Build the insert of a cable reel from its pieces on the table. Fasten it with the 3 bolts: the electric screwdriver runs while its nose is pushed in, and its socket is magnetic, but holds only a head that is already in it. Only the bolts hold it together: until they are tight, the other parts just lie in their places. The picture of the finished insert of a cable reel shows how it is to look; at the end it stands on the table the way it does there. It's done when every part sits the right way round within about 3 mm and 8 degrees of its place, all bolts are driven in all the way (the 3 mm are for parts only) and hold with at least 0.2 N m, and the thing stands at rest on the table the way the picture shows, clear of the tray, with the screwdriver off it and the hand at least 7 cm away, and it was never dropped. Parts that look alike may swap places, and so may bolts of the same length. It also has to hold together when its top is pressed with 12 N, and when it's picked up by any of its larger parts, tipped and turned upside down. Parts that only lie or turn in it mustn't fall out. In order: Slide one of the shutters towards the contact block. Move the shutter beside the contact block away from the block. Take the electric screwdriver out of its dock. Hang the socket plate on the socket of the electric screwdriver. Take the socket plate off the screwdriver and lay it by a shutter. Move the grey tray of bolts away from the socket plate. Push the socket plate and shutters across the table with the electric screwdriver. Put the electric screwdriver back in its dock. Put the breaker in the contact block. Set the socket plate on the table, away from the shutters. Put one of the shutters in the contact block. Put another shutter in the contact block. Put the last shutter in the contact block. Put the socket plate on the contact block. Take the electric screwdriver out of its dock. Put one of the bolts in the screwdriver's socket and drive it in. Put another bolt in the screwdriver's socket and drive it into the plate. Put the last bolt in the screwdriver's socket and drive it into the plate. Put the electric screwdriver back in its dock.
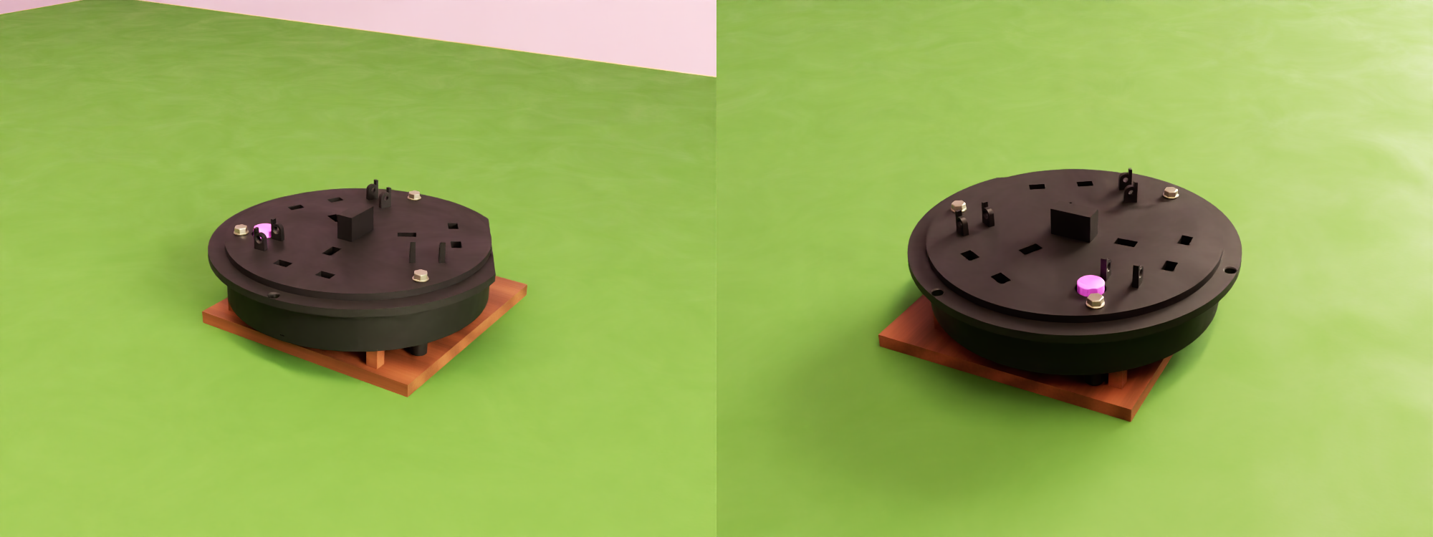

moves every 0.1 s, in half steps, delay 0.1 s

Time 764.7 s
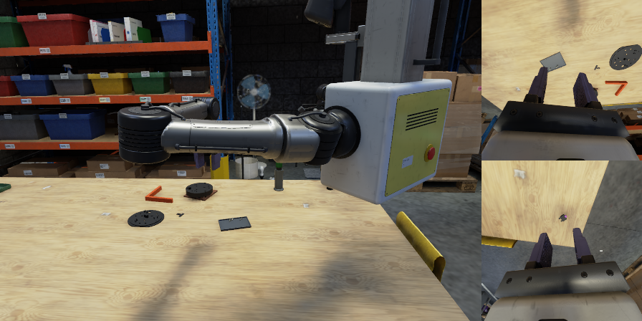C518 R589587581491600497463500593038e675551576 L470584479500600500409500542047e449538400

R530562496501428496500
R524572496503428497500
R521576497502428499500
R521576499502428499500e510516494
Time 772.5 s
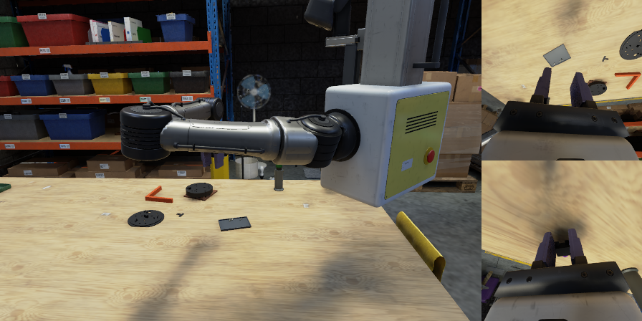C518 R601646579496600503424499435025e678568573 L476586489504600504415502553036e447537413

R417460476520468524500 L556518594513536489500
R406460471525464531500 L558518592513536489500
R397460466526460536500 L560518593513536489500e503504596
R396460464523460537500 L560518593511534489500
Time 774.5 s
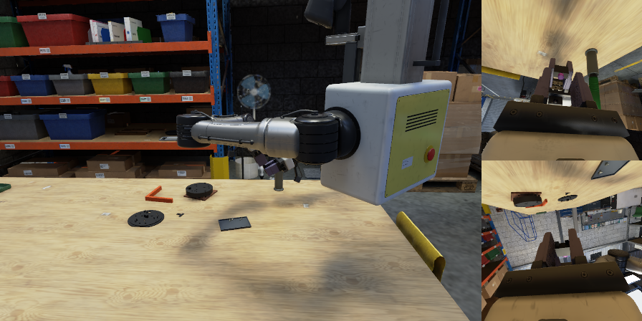C518 R522615552411542484518500402025e640578580 L519605551541591508482500598036e462553476

L500500500
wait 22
L502504501
L504506501
L504510499
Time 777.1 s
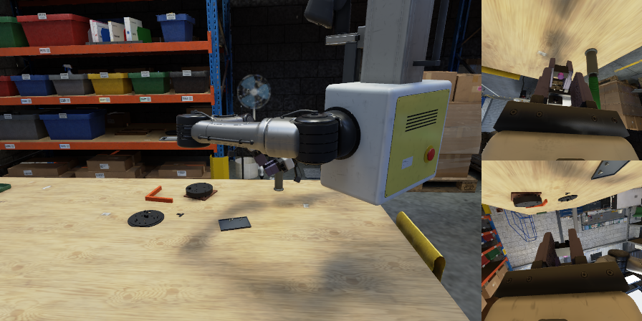C518 R522615552411542484518500402025e640578580 L519606552541591508482500598036e462553476

L504512499
L506512500
L508510502501500498500
L504508501
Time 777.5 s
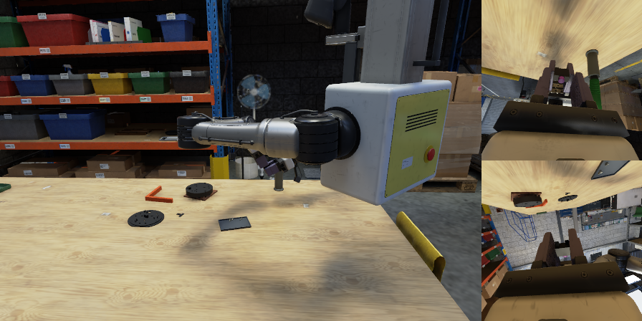C518 R522615552411542484518500402025e640578580 L520608552541591508482500598036e462555477

hold
L500502500
L500500500500498500465
hold
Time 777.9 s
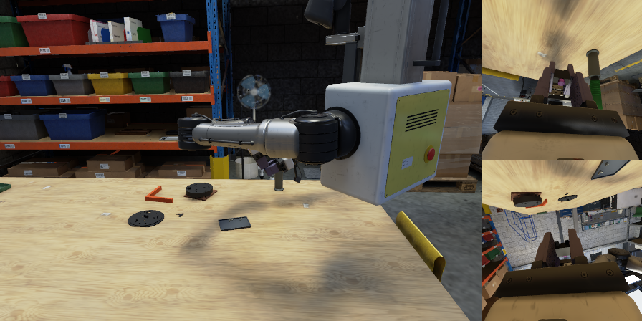C518 R522615552411542484518500402025e640578580 L521609552542590508481500598036e462555477

L500500500
hold
hold
hold
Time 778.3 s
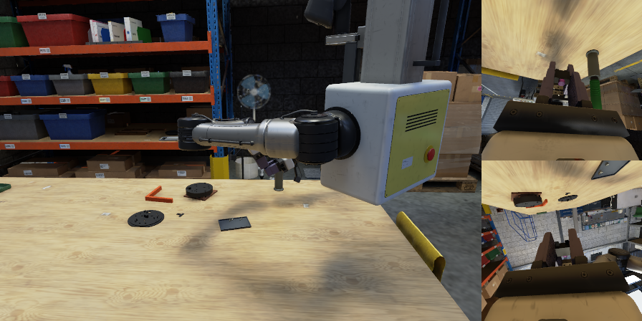C518 R522615552411543484518500402025e640578580 L521609552542590508481500598025e462555477

hold
R500500500
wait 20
R500500500500500500515
R500500500500500500513
hold
hold
hold
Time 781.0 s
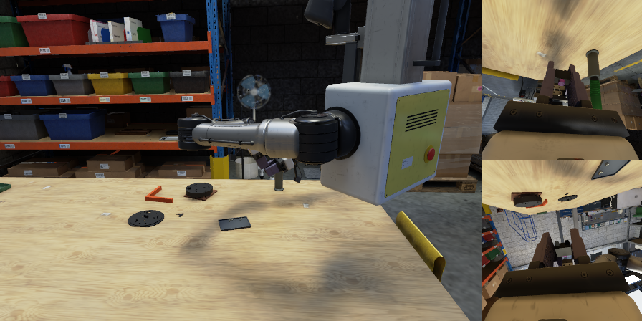C518 R522615552411542484518500402039e640578580 L521609552542590508481500598025e462555477

hold
hold
R506496500
R516492502
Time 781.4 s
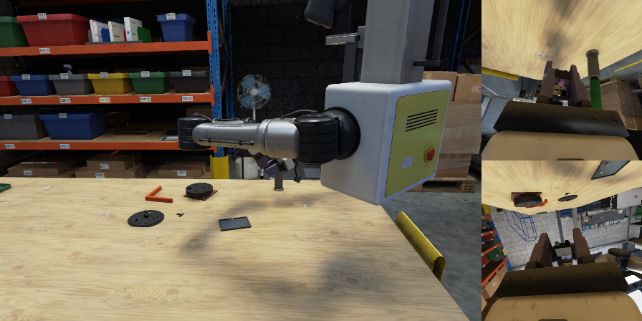C518 R523615552411542484518500402038e641578580 L521609552542590508481500598025e462555477

R531490508
R546488512
R564488515
R580488517
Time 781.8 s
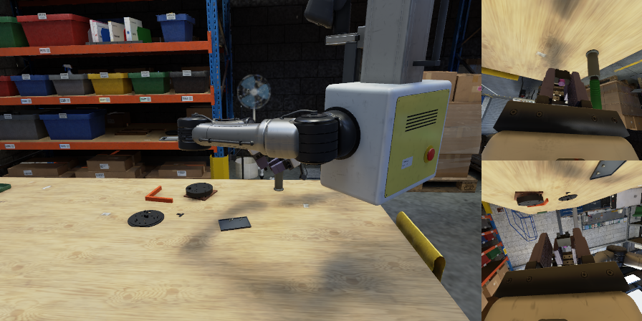C518 R532612554411543484518501402038e650574581 L521609552542590508481500598025e462555477

R594492521
R599496525
R593500525
R579500523
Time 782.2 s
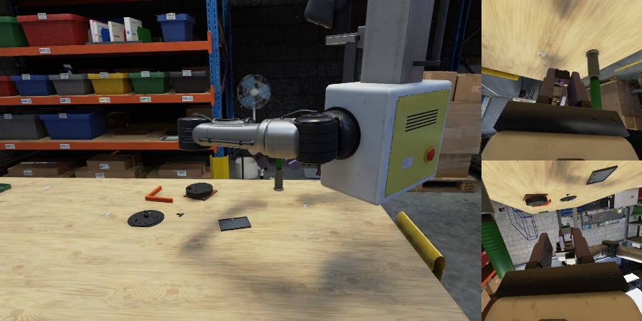C518 R552611559411542484518501402038e669563578 L521609552542590508481500598025e462555477

R559500518
R540500513
R519500507
R506500502
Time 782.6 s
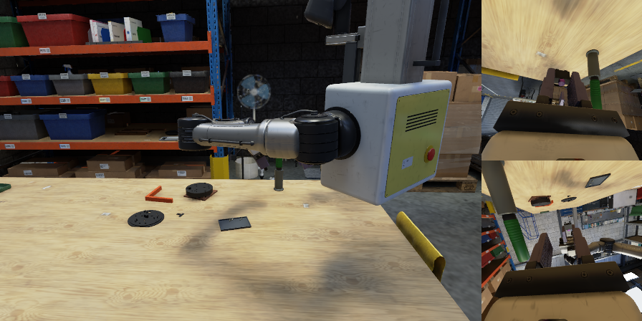C518 R562611561411542484518500402038e676555576 L521609552542590508481500598025e462555477

hold
hold
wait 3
B501499499
B508492491
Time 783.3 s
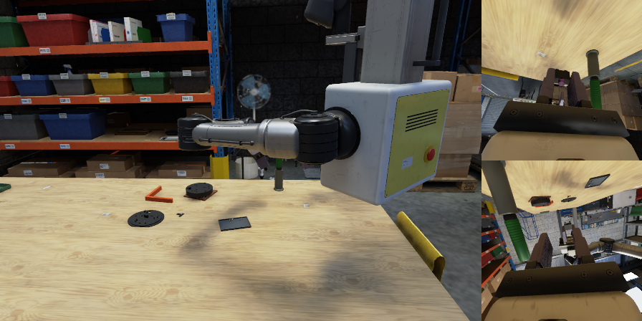C518 R562611561411542484518500402038e676555576 L521609552542590508481500598025e462555477

R501500502 B519483478
B529476468
L505496514502502501500 B531474466
L501498504 B525479473
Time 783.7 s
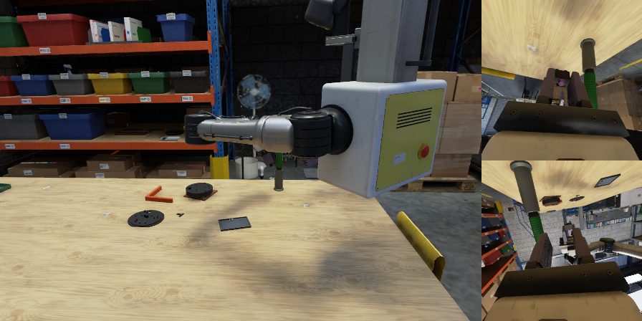C518 R572611578410542491510501401038e687555582 L531609571542590505489499599025e466555501

B513490486
hold
hold
hold
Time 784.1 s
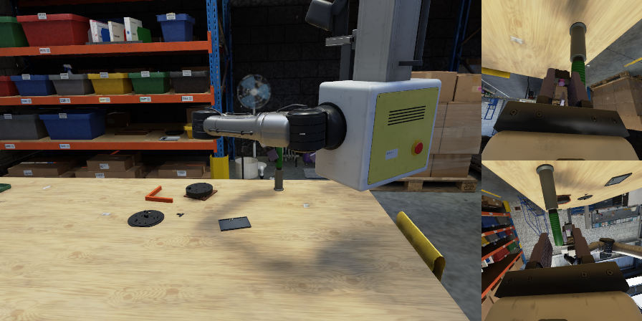C518 R575611581410542493508500400038e691555584 L534609576542591504492499600025e468555508

hold
hold
hold
hold
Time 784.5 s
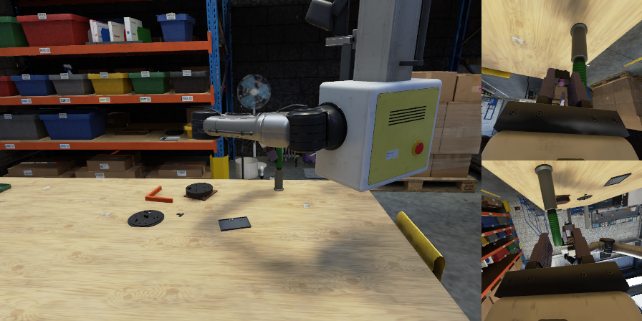C518 R576611582410542493508500400038e691555584 L534609576542591504492499600025e468555508

hold
hold
hold
hold
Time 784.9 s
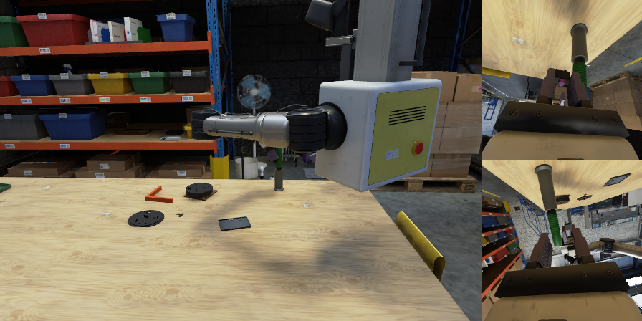C518 R576611582410542493508500400038e691555584 L534609576542590504492499600025e468555508

hold
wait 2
L498498499
L494494498
L486492498499500502500
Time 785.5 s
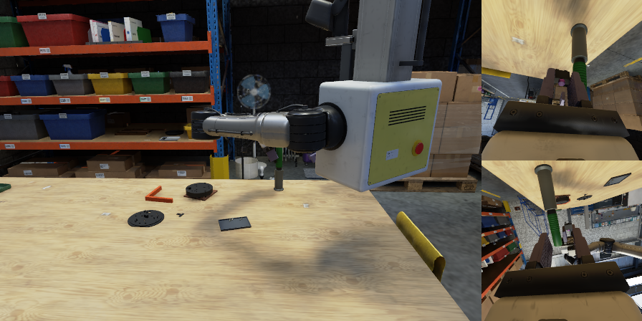C518 R576611582410542493508500400038e691555584 L534609576542591504492499600025e467555508

L467494499499500504500
L448498501498500506500
L430508500500500508500
L415516500499498510500
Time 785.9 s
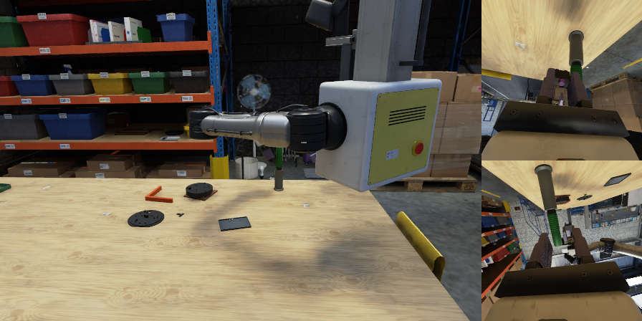C518 R576611582410542493508500400038e691555584 L526608576540592504492500600025e465554504

L405522499499498512500e482496474
L401522500498498514500
L398524502498500514500
L401528500498500514500
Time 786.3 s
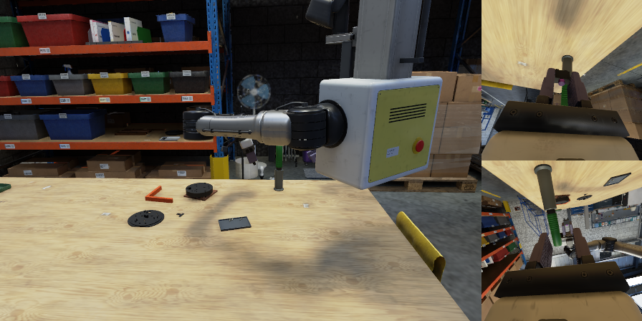C518 R576611582410542493508500400038e691555584 L505612576531595503491499600025e461555499

L403524499498498514500
L402522501498498514500e492498490
L402522503498498514500
L401520505498498514500
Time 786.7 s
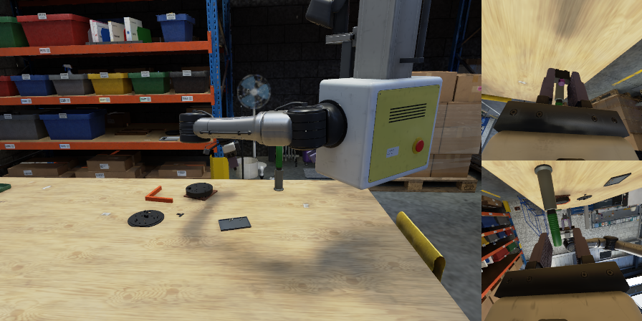C518 R576611582410543493508500400038e691555584 L484617576522598502490500600025e459555496

L400520504498498514500
L400520504498500514500
L402520503498500514500e506504510
L406522504498498514500
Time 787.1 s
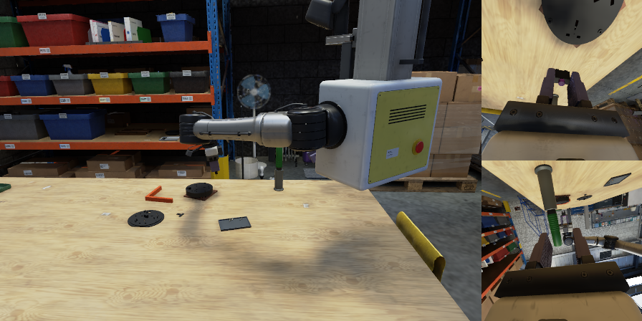C518 R576611582410542493508500400038e691555584 L463622577512599501489501599025e460557497

L406522502499498512500
L411522501499500512500
L425528501499500512500
L446530502499500510500
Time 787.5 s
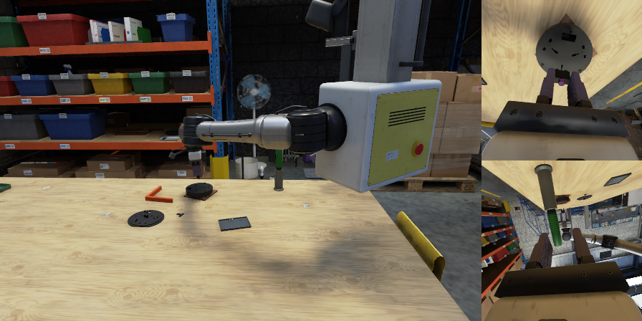C518 R576611582410542493508500400038e691555584 L443627577504600500489501599025e463561502

L465530501
L482524499
L492518500
L498512501
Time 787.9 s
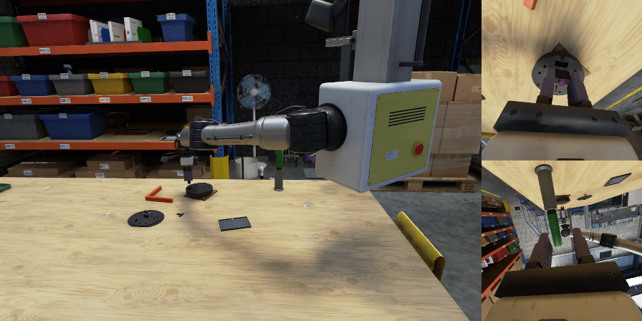C518 R576611582410543493508500400038e691555584 L436632577501600499489501599025e466565505

L499506502
hold
L500500500
hold
hold
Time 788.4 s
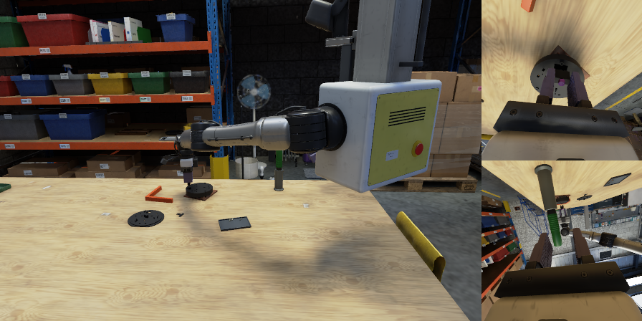C518 R576611582410542493508500400038e691555584 L436633577500600499489501599025e467565505

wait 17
L500502500
L500506500
L502512501499498502500
L502514501
L502514499
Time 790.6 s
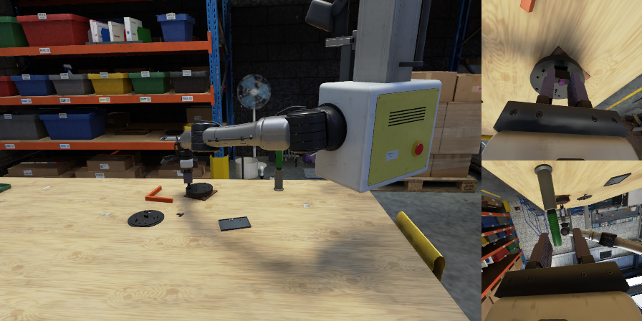C518 R576611582410542493508500400038e691555584 L436635577500600499488501599025e467566505

L501514498
L500510500
L501506502
hold
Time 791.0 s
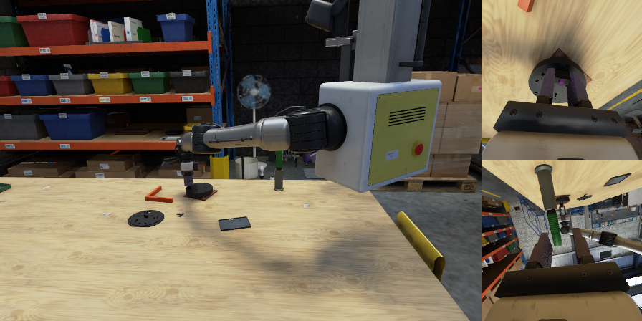C518 R576611582410542493508500400038e691555584 L437637577500600499488501599025e468568506

hold
hold
hold
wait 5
L501500498
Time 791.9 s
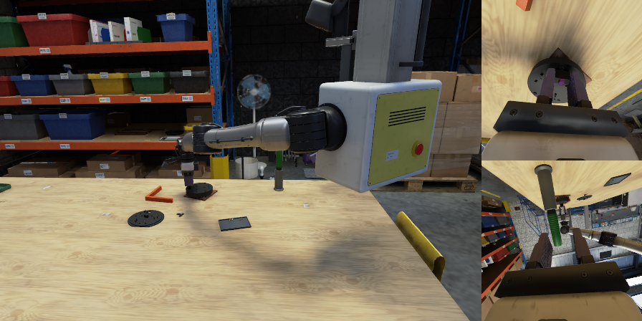C518 R576611582410542493508500400038e691555584 L437638578500600499488501599025e468568506

hold
hold
hold
hold
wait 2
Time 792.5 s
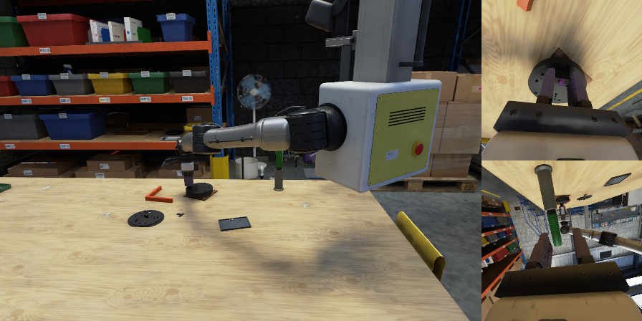C518 R576611582410542493508500400038e691555584 L437638577500600499488501599025e468568506

hold
L500502500
L500504500
L500506500
hold
L498504501
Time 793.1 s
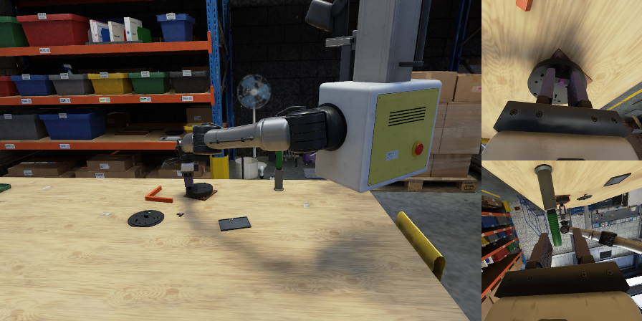C518 R576611582410542493508500400038e691555584 L437638577500600499488501599025e468568506

hold
L501506498
L501506498
hold
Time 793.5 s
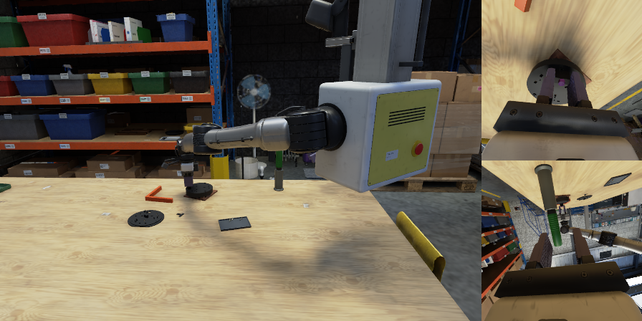C518 R576611582410542493508500400038e691555584 L436638578500600500488500599025e469568506

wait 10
L502508499
L501506496
hold
L499506496
L499506498
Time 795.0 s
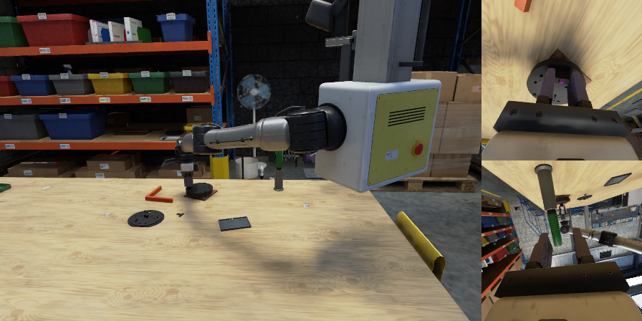C518 R576611582410542493508500400038e691555584 L436638578500600500488500599025e468568506

hold
L498506499
hold
L498506501
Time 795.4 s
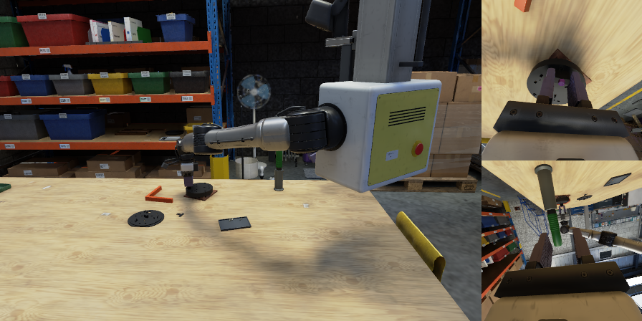C518 R576611582410542493508500400038e691555584 L436638578500600499488501599025e469569507

L499506502
L502506501
hold
L503504503502500501500
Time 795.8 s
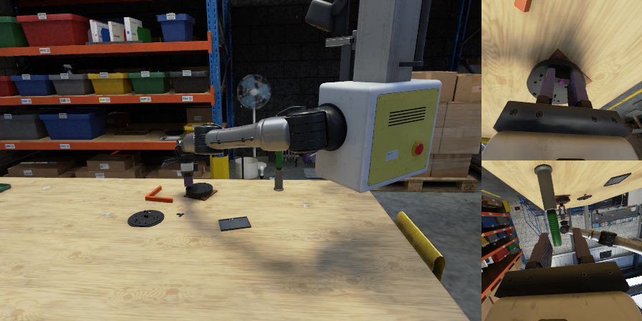C518 R576611582410542493508500400038e691555584 L436638578500600499488501599025e469569507

L504504501
L506504500
hold
L505506497
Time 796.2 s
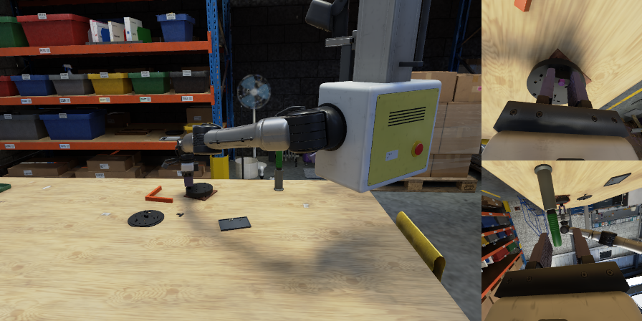C518 R575611582410542493508500400038e691555584 L437638578499600500488500599025e468568506

L501506496
hold
L500506494
L498506493
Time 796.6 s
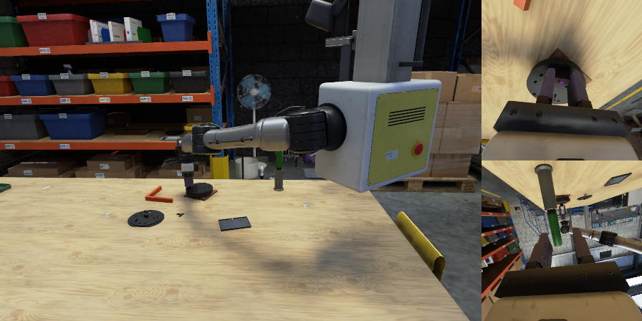C518 R576611582410542493508500400038e691555584 L437638578500600500488499599025e468568505

L495508495
hold
L494506498
hold
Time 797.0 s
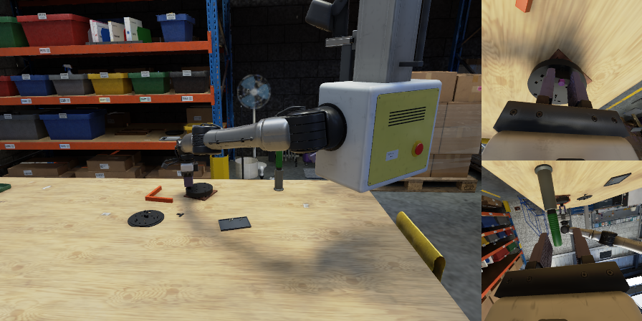C518 R576611582410543493508500400038e691555584 L436638577500600500488500599025e468568506

L494506500
L493506502
L493506504
hold
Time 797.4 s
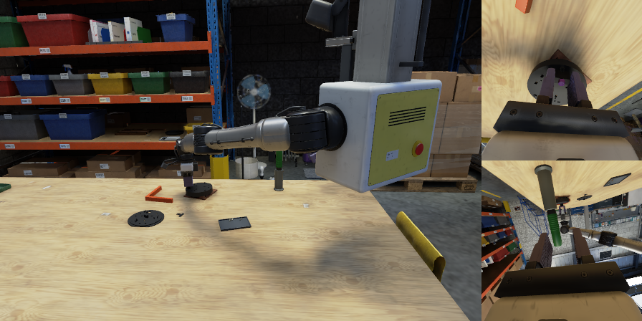C518 R576611582410543493508500400038e691555584 L436638578500600499488501599025e470569507

L497504503
L499504504
L503504505
L500504500
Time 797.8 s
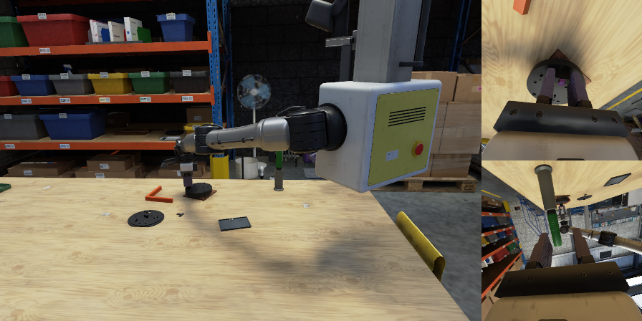C518 R576611582410542493508500400038e691555584 L436638578500600500488500599025e470569508

hold
L501506498
L500508500
L501508498
